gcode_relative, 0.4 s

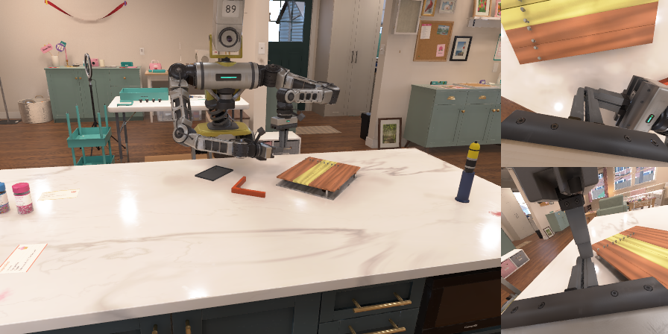R 358 181 99, -37 92 -15, 93 37 0, 2. L 361 194 122, 0 0 -100, 37 -93 0, 5. Base. Camera 1789 -300 559, -91 22 -34, 23 97 2

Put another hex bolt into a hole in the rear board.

T1 G91 G1 X0.0 Y0.0 Z0.0 A-0.2 B-0.1 C0.0 S15.7
T2 G91 G1 X0.0 Y0.0 Z0.0 A0.0 B0.0 C0.0 S0.0
